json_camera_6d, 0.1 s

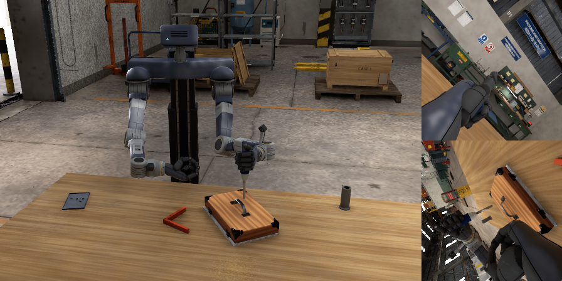R -51 85 1726, 82 -56 15, 57 82 -1, 0, tips 18 40 105, 20 50 108, 7 45 63, -10 43 56, -22 42 51. L 72 58 1622, -95 3 -30, -30 -20 93, 0, tips 64 -96 80, 22 -38 74, 5 -36 74, -11 -34 73, -29 -45 76. Base. Camera 946, -1 -93 -35
{"right": {"position": [-0.051, 0.085, 1.726], "rotation": [0.119, -0.096, -0.988, 0.565, 0.825, -0.011], "gripper": 0.000, "thumb": [0.018, 0.040, 0.105], "index": [0.020, 0.050, 0.108], "middle": [0.007, 0.045, 0.063], "ring": [-0.010, 0.043, 0.056], "little": [-0.022, 0.042, 0.051]}, "left": {"position": [0.072, 0.058, 1.622], "rotation": [0.028, -0.979, -0.204, -0.301, -0.203, 0.932], "gripper": 0.000, "thumb": [0.064, -0.096, 0.080], "index": [0.022, -0.038, 0.074], "middle": [0.005, -0.036, 0.074], "ring": [-0.011, -0.034, 0.073], "little": [-0.029, -0.045, 0.076]}, "base": [0.000, 0.000, 0.000]}

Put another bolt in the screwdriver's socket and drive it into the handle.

{"right": {"position": [-0.057, 0.083, 1.728], "rotation": [0.116, -0.097, -0.988, 0.569, 0.822, -0.014], "gripper": 0.000, "thumb": [0.019, 0.043, 0.103], "index": [0.020, 0.045, 0.105], "middle": [0.007, 0.045, 0.063], "ring": [-0.010, 0.044, 0.056], "little": [-0.021, 0.041, 0.052]}, "left": {"position": [0.066, 0.055, 1.624], "rotation": [0.018, -0.979, -0.204, -0.298, -0.200, 0.933], "gripper": 0.000, "thumb": [0.064, -0.096, 0.080], "index": [0.022, -0.039, 0.068], "middle": [0.005, -0.039, 0.067], "ring": [-0.011, -0.037, 0.066], "little": [-0.029, -0.045, 0.074]}, "base": [-0.011, -0.040, 0.038]}
